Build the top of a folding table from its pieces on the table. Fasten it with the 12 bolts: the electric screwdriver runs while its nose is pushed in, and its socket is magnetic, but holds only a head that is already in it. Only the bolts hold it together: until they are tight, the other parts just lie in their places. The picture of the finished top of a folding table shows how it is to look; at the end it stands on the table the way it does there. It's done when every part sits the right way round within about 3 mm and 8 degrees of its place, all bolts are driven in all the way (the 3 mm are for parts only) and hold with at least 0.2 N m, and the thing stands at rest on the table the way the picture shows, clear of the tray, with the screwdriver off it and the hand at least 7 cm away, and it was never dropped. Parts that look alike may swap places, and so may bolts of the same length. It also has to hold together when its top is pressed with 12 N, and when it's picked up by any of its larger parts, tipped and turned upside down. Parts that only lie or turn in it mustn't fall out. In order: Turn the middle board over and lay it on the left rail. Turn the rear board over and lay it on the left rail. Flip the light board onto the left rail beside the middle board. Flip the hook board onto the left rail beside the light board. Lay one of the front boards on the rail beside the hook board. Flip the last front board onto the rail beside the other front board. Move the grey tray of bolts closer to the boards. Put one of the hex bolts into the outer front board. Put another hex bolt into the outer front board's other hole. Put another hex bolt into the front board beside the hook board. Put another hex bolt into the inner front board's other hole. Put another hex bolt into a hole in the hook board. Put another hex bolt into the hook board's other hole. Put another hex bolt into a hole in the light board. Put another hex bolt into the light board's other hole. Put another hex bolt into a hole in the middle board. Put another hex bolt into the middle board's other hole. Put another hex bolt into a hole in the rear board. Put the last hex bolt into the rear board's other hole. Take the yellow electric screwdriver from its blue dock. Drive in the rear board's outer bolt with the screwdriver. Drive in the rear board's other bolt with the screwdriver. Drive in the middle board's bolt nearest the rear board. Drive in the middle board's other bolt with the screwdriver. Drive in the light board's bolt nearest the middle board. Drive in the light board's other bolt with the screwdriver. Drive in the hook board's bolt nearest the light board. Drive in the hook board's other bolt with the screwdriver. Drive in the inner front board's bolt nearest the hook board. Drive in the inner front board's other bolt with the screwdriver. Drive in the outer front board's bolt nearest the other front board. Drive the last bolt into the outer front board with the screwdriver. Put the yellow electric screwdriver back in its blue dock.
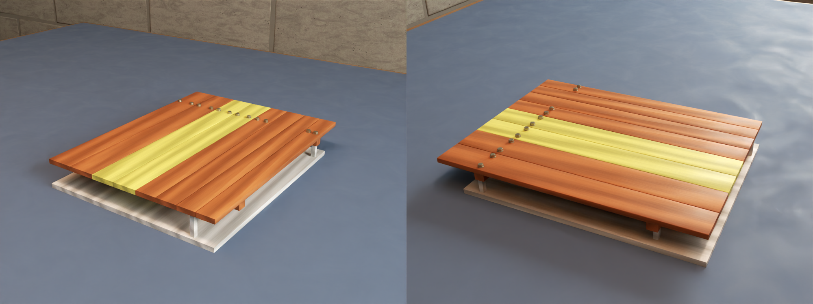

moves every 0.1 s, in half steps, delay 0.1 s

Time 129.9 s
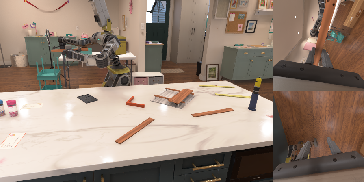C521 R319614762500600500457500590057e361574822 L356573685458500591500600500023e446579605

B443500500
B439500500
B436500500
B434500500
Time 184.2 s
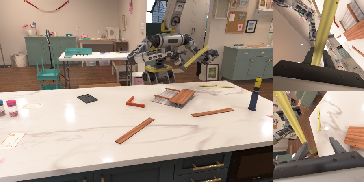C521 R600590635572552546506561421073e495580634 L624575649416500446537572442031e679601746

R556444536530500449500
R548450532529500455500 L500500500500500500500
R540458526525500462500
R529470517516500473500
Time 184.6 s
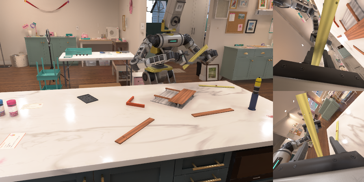C521 R611578642584513553530571436073e501592638 L623575649416500446538571440031e679601746

R518480511509500484500
R508490506506500492500
hold
hold
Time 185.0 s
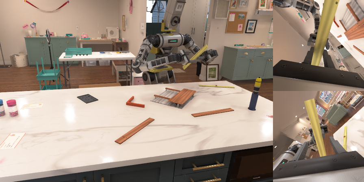C521 R615575644584500554538571441073e505598640 L623575649416500446538571440031e679601745

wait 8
R505500503500500500466
R514498509
R523498517
R530500521
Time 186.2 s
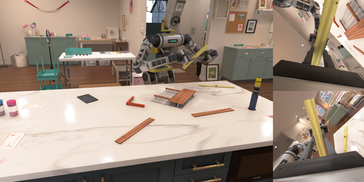C521 R616574645584500554538571441039e506598640 L623575649416500446538571440031e679601745

R531500520
R525498515
R518500511
R512500508
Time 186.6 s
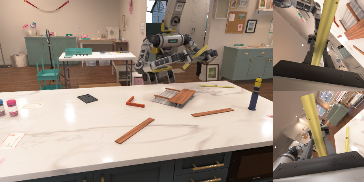C521 R622574649584500554538571441039e511599639 L624575649416500446538571440031e679601745

R507500505
hold
hold
hold
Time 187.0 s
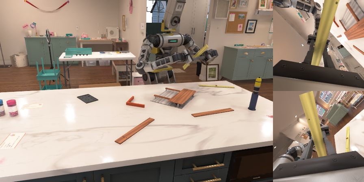C521 R624574650584500554538571440039e512599639 L624575650416500446538571440031e679601746

hold
hold
R504500502
hold
R504500504 L497500500
R503500503
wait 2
R503500503500500500494
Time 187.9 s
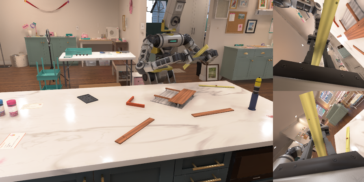C521 R624574650584500554538571440039e512599638 L624575650416500446538571440031e679601746

hold
hold
R503500503500500500495
hold
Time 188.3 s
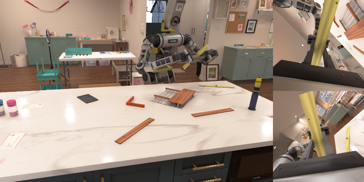C521 R624574650584500554538571440032e512599638 L624574650416500446538571440031e679601746

hold
R503500503500498500490
R503500503500500500490
R503500503500500500490
hold
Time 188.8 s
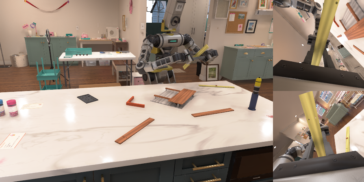C521 R624574650584500554538571440031e512599638 L624574650416500446538571440031e679601746

hold
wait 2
L496502498500500500514
L496502498500500500513
L496500498500500500518
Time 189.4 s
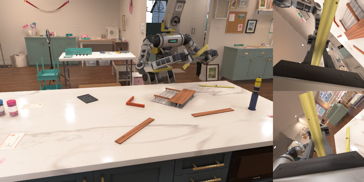C521 R624574650584500554538571440031e512599638 L624575650416500446538571440045e679601746

R497500500 L500500500
R492500497 L505500503
R481500488 L518500511
R473500482 L526500517
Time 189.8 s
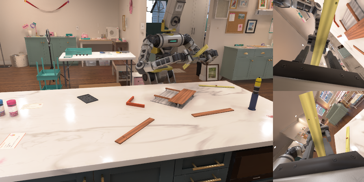C521 R623574649584500554538571440031e512599638 L624574650416500446538571440063e679601746

R473500482 L525500518
R480500486 L519500515
R488500492 L511500509
L505500503
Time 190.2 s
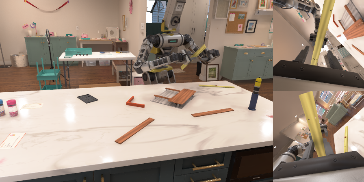C521 R618574646584500554538571440031e508598639 L629575653416500446538571440063e680600750

hold
hold
hold
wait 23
R496506496496500501500 L505504503503500495500
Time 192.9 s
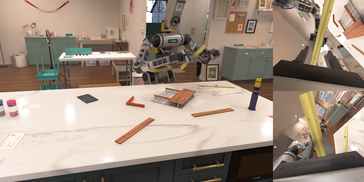C521 R618574646584500554538571440031e507598639 L630575654416500446538571440063e680600751

R491514490487500504500 L512512508506500489500
R481526482475498509500 L523522514512500481500
R474540475462496515500 L534534523519500470500
R466552466451494517500 L544546531525500459500
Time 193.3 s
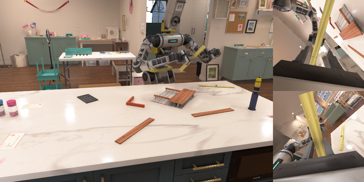C521 R615577644584508554536566434031e505596638 L633577655416509446543570444063e683597753

R461558460444490521500 L552554537531500454500
R458562457442486522500 L559556539534500451500
R456562454443484524500 L563556540534500448500
R453562454445480525500 L564556542534500448500
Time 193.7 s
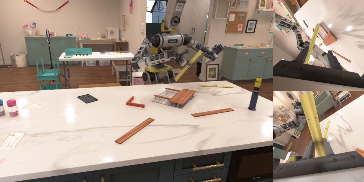C521 R607590635577541550533540415031e501588635 L644588663426547452566562458063e690584758

R450560453445476525500 L566556543534500448500
R452560452446474527500 L567556542534500448500
R453558451449472530500 L566556540532500449500
R452560452453470531500 L567554542532500449500
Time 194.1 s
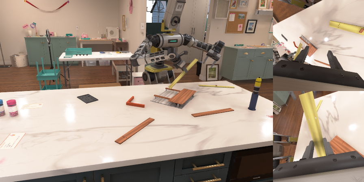C521 R597603625558572537544511411031e501582632 L658600672451581468587541471063e694576758

R452560452456466532500 L567550545532500449500
R449560452457464533500 L561542542531500454500
R447556450460464536500 L553534533526500460500
R451554455464466535500 L540522523520502471500
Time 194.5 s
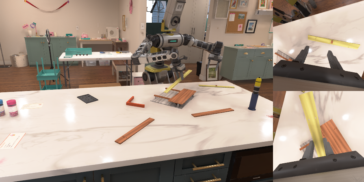C521 R586616615531593520564495424031e503579629 L672611681484598489597513478063e695573756

R460552461473468533500 L525514515512502481500
R470548470480474526500 L511506509505500490500
R477540478485482519500
R488530487491490511500
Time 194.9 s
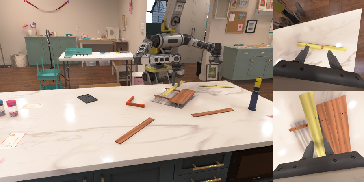C521 R577628606503600502582499443031e507579628 L678614685500600499598500478063e695573754

R496522496
R499512499
hold
R500500500
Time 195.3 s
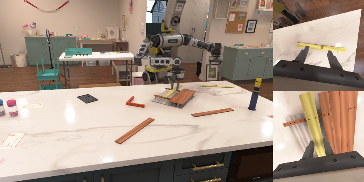C521 R576632604500600500584500446031e507580628 L678614685500600499598500478063e695573754

hold
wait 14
R504506499
R509512498
R510520496
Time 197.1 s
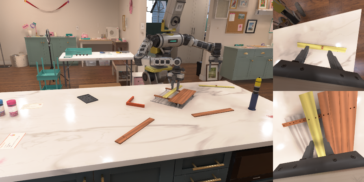C521 R576633604500600500584500445031e508580628 L678614685500600499598500478063e695573754

R510522496
R506518497
R501510499
R501504499
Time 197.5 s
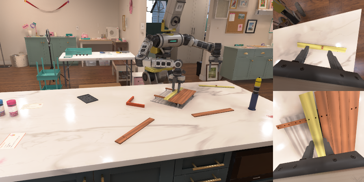C521 R578637604500600500584500445031e510582628 L678614685500600499598500478063e695573754

R504502499
R503500497
R501500499
hold
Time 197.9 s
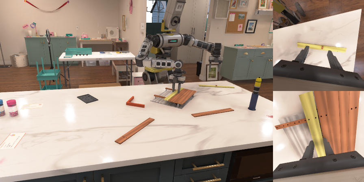C521 R578638603500600500584500445031e510582628 L678614685500600499598500478063e695573754

hold
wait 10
R500500500500500500515
hold
hold
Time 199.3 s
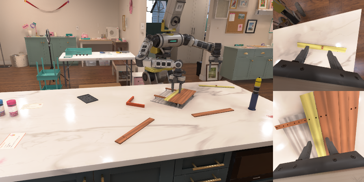C521 R578638603500600500584500445046e510582628 L678614685500600499598500478063e695573754

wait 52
L500500500500500500518
R500494500 L501502499500504500500
R500484500 L500502497501512499500
R499472501500504500500 L499504493501522499500
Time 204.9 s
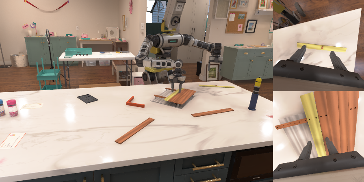C521 R578636603500600500584500445046e510581628 L678615684500600500597500475081e695573754

R497464503500508500500 L499504490500532500500
R494456505500516500500 L501506489500544500500
R489452512500526500500 L499506487500552500500
R483454520500538500500 L498506486500556500500
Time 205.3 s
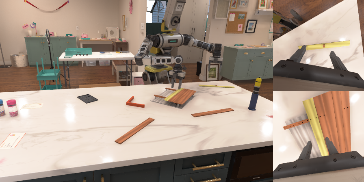C521 R577628604500600500579500438046e509579627 L678616682500600500587500451081e695573752

R479460524500548500500 L498506486500556500500
R477466529500556500500 L498508486500558500500
R476470530501558501500 L498508486500558500500
R479472527503552500500 L499506484500558500500
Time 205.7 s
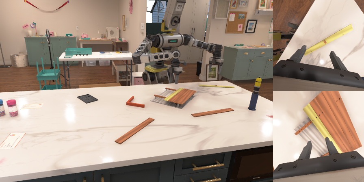C521 R572619611500600500546500411046e503577628 L678618679500600500554500416081e694573748

R480476523500544500500 L499506484500558500500
R486484518500534500500 L498506486500558500500
R491490511500522500500 L498506486500556500500
R496494504500510500500 L499506487500550500500
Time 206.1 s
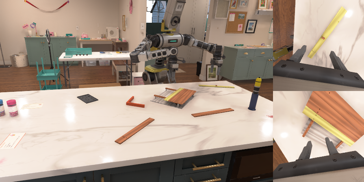C521 R569615614500600500523500403046e500576629 L677619676500600500519500402081e694573746

L501506489500542500500
L500504492500530500500
L497502494500520500500
L497500497500510500500
